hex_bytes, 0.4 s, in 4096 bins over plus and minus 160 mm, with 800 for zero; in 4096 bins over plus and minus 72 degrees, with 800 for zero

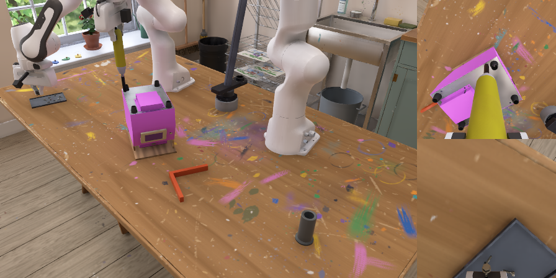R -734 663 1415, 5 99 -9, -94 7 33, 2. L -300 344 1170, 1 100 0, 21 0 98, 34. Camera 735, 0 54 84, 100 0 0

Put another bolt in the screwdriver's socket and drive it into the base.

9DB3FE6A795995F6BAF0D80780280F800800800FFF
